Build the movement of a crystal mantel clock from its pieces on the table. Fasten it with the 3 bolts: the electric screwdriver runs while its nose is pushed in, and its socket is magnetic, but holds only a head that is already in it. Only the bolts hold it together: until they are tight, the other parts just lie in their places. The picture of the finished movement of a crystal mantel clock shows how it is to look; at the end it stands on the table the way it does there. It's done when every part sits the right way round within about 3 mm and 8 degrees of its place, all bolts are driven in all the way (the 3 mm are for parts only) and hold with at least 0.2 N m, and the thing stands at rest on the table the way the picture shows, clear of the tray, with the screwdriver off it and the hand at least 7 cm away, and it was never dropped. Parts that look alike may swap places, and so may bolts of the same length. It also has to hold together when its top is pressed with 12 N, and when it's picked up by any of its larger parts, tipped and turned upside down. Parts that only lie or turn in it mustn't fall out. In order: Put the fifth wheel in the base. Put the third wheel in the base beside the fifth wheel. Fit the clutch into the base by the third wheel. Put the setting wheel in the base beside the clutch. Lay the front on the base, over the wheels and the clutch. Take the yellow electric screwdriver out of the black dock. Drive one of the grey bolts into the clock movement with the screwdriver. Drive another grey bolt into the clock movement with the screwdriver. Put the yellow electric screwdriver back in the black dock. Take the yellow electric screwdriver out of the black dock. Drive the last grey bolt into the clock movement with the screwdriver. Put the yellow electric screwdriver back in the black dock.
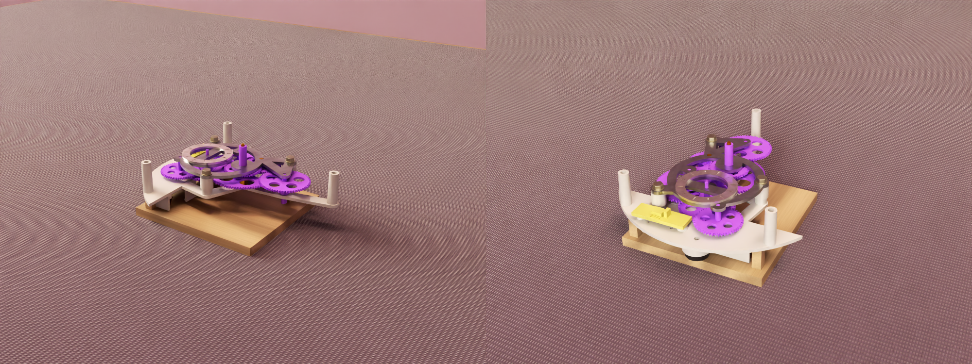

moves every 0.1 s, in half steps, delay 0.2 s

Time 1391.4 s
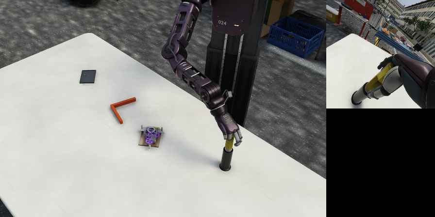C542 R568753483518598494547486413061t513497604i521571605m506570605r492535550l482533545e515708562

Rt500506500r500500502
Rm499500500r500499503l501499503
Rr500500502l500500501
Rr500500501l500500501
R502496501l500500501
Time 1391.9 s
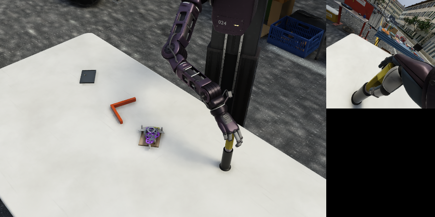C542 R568753483518598494547486413057t513504604i520574605m505574605r492534555l482533548e515708562

R502486501
R502476501l500500501
R502462501
R503454499
R503448499
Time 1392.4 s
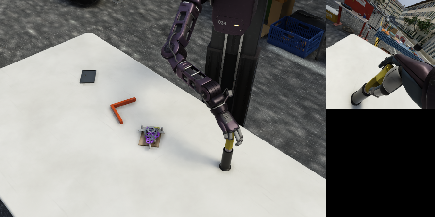C542 R568751483518598494547486413057t513504604i520574605m505574605r492534555l482533550e514707562

R502452501
R503458502
R503464502
R502470501
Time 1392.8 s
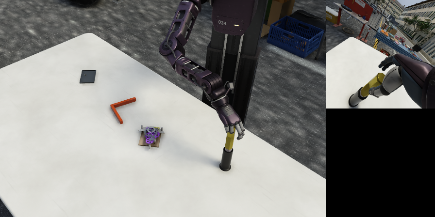C542 R568742483518598494547486413057t513504604i520574605m505574605r492534555l482533550e512703561

R502476501
hold
hold
hold
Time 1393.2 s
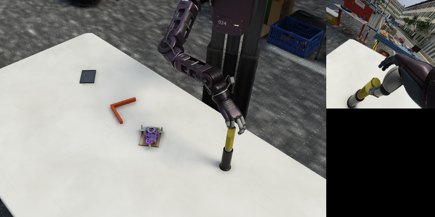C542 R568736483518598494547486413057t513504604i520574605m505574605r492534555l482533550e511701560

hold
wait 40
R501504503501510506500
R501512503503522511500
R502518504505528515500
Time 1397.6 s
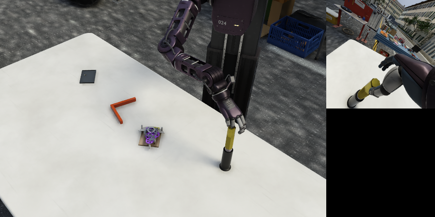C542 R568735483518598494547486413057t513504604i520574605m505574605r492534555l482533550e511701560

R502520504504530517500
R501526503504528517500
R499534502503526514500
R499540502504518509500
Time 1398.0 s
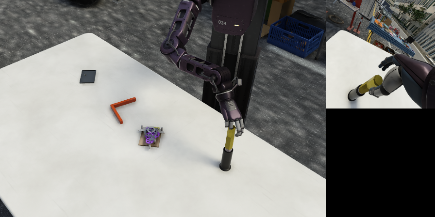C542 R567739483507600495530493405057t513504604i520574605m505574605r492534555l482533550e513702559

R502544501
R503542499
R503536499
R502530501e503506502
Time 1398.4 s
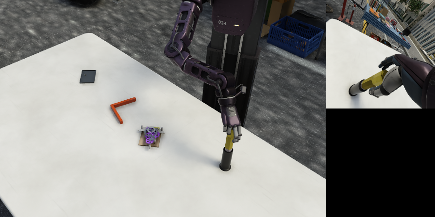C542 R566747483501600496521496402057t513504604i520574605m505574605r492534555l482533550e517705559

R502522501
R502512501
R502506501
hold
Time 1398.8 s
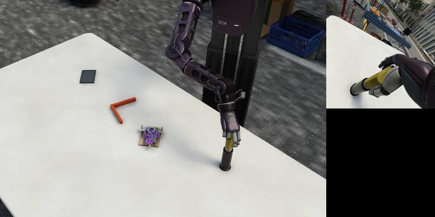C542 R567753483501600496521496402057t513504604i520574605m505574605r492534555l482533550e519706560

Rt500501500
Rr500500501
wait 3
Rt499500500r500499500
hold
R503500502
R503502502
hold
R502504501
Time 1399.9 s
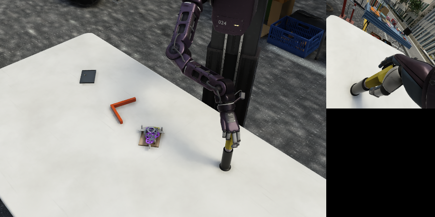C542 R567753483501600496521496402056t512505604i520574605m505574605r492533556l482533550e519707560

R502506501
R502506501r499501500
R503506499
R503508499
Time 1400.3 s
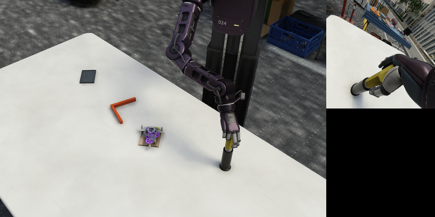C542 R567754483501600496521496402056t512505604i520574605m505574605r492533556l482533550e519707560

Rt501500500
R502500501r501500500
hold
R500500500
